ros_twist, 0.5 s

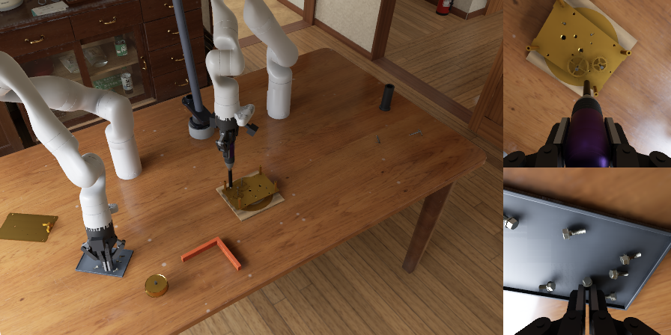R 427 -538 30, 25 -12 -96, 45 89 0, 3. L 350 -72 206, 0 0 -100, 59 -81 0, 33. Camera 1343 -610 1194, -61 39 -69, 53 85 0

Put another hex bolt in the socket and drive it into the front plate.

right_twist: {linear: {x: 0.000, y: 0.000, z: 0.000}, angular: {x: 0.00, y: 0.00, z: 0.00}}
right_gripper: {position: 0.000}
left_twist: {linear: {x: -0.001, y: 0.000, z: -0.016}, angular: {x: 0.00, y: 0.00, z: 0.00}}
left_gripper: {position: 0.000}
